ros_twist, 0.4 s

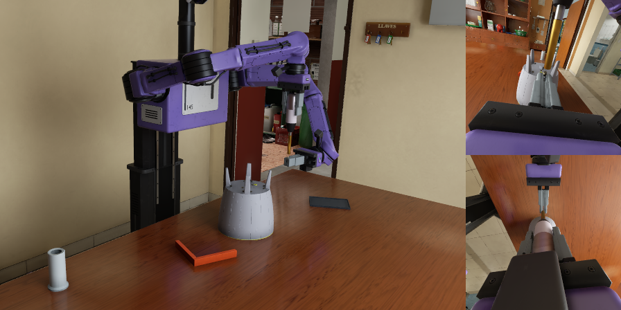R 499 37 369, 0 0 -100, 100 2 0, 36. L 500 39 194, -17 -99 0, -99 17 0, 3. Base. Camera 1288 -1297 619, -59 77 -26, 79 62 4

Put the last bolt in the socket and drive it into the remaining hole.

right_twist: {linear: {x: -0.011, y: -0.016, z: -0.001}, angular: {x: 0.00, y: 0.00, z: 0.00}}
right_gripper: {position: 0.025}
left_twist: {linear: {x: 0.000, y: 0.006, z: 0.004}, angular: {x: 0.38, y: -0.07, z: 0.00}}
left_gripper: {position: 0.005}
cmd_vel: {linear: {x: 0.000, y: 0.000}, angular: {z: 0.000}}
